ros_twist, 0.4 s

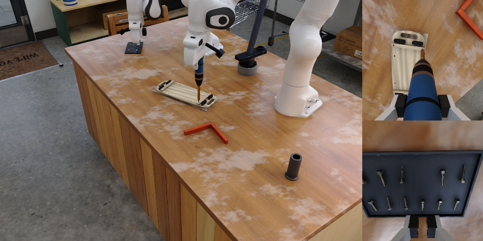R 329 -599 35, -1 1 -100, -57 -82 0, 10. L 403 120 224, 0 1 -100, 87 50 1, 37. Camera 1173 1180 917, -43 -67 -60, -84 55 -2

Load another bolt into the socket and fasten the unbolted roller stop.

right_twist: {linear: {x: 0.000, y: 0.000, z: 0.000}, angular: {x: 0.00, y: 0.00, z: 0.00}}
right_gripper: {position: 0.010}
left_twist: {linear: {x: -0.001, y: -0.001, z: -0.013}, angular: {x: 0.00, y: 0.00, z: 0.00}}
left_gripper: {position: 0.000}
